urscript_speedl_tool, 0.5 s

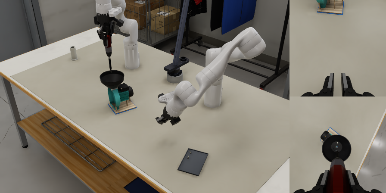R -211 687 1581, 1 100 -2, -42 -1 -91, 30. L 52 979 1300, -29 80 52, 85 -4 53, 13. Camera 1095, -2 54 84, 100 4 0

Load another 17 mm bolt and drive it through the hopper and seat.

speedl(in_tool([-0.034, -0.016, 0.113, 0.00, 0.01, -0.27]), a=5) # right
rq_move(198) # right
speedl(in_tool([-0.202, 0.051, -0.069, 0.08, -0.80, -0.10]), a=5) # left
rq_move(208) # left
